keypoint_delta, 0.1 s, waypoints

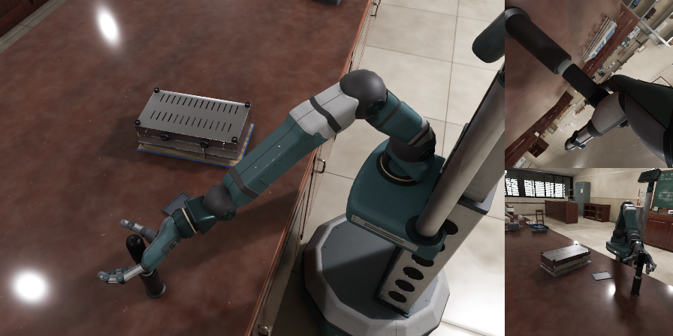R -287 763 407, -98 13 16, -15 11 -98, 96, tips 16 -12 123, 21 102 125, 4 106 125. Base. Camera 944, -1 78 63, 100 1 0

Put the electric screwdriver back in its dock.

R545500493501499501499499501t500501500i500503499m500500500 B500500500
